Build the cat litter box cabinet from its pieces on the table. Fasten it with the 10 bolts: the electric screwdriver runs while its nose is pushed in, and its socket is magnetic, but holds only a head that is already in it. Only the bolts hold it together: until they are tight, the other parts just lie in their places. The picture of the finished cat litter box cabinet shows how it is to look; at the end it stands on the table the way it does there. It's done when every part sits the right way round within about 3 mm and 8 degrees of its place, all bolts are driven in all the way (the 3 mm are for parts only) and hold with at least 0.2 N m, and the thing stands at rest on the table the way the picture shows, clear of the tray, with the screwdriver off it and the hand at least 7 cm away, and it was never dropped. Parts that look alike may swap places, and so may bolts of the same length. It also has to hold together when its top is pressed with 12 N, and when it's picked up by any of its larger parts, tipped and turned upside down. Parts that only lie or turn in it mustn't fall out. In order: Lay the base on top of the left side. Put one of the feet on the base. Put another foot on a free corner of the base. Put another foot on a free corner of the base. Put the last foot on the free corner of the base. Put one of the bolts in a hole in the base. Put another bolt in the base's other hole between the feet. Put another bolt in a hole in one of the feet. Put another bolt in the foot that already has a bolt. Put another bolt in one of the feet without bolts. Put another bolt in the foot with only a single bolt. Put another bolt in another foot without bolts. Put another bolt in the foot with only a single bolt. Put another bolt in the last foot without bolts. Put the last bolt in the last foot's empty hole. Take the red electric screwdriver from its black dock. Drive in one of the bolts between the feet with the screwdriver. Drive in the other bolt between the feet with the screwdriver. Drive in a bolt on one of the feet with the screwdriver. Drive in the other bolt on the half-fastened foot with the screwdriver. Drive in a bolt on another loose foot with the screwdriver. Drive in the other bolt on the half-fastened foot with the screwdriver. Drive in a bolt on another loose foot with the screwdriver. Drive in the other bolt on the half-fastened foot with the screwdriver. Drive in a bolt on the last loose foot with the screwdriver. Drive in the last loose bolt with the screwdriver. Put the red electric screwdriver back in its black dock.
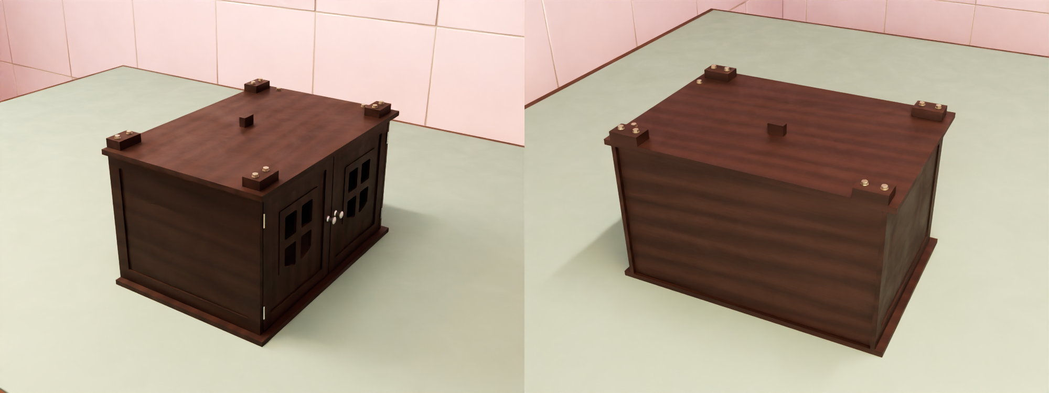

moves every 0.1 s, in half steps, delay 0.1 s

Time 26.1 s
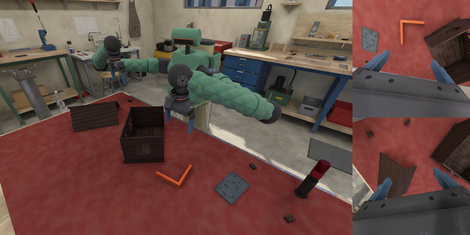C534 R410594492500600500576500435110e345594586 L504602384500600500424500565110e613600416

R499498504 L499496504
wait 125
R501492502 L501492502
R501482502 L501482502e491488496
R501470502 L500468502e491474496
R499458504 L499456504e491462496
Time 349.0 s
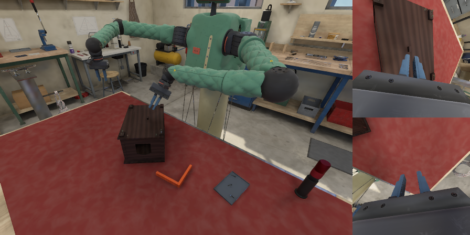C534 R377599508500600500400500492030e384529633 L469612435452578460412457520011e588550378

L574494450521476517500e617518499
Re497512487 L575502454521474517500
L573494452520474519500
L573494452520474519500
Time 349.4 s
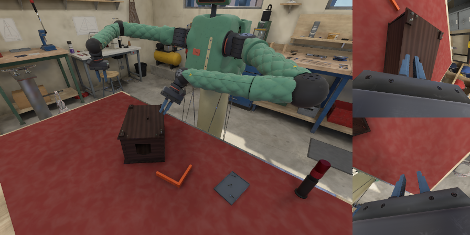C534 R377599507500600500400500492030e384531633 L484611425450578463417445496011e613555377

L576504450522474518500e618512524
L571504453522476518500
L569510453521476515500
L571518453521474515500e603504535
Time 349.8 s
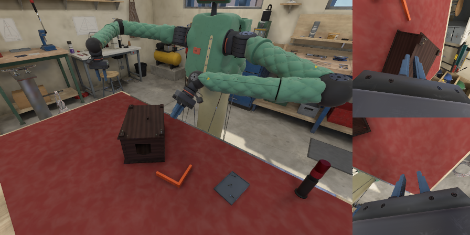C534 R377599508500600500400500492030e384529633 L498612414446577466427437472011e639556382

Re495504486 L569520453523474516500
L569524453522476518500
L568532455523476516500
L566532456523476516500
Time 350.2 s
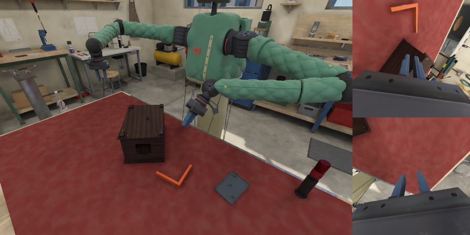C534 R377600508500600500400500492030e384530633 L512618404444577468442436450011e661557390

L566536456523474516500
L566538458523476516500
L568538457525474514500
L563534460523476514500
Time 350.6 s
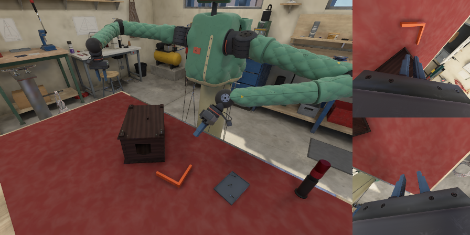C534 R377599507500600500400500492030e384530633 L525626395441576471459442430011e679556399

L547524468518482511500
L534516479511488507500
L527512484509492506500
L524512485509492506500e514506512
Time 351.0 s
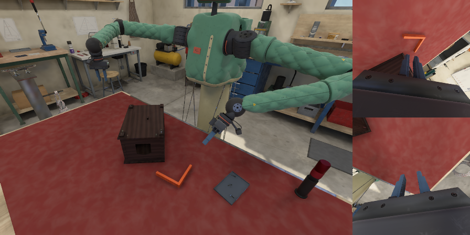C534 R377599507500600500400500492030e384530632 L534631388439575473472448419011e688553406

L524512485509492504500
L524512485509492504500e511516513
L522508485507492506500
L528516484509490504500e515518516
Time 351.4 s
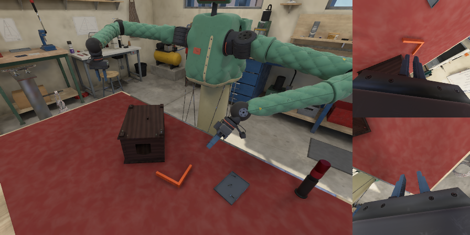C534 R377599507500600500400500492030e384530632 L538633385438574475478453415011e692553409

L527514484509490504500
L524510485509490504500e511516513
L524510485509492506500
L526514486509492506500e511516513
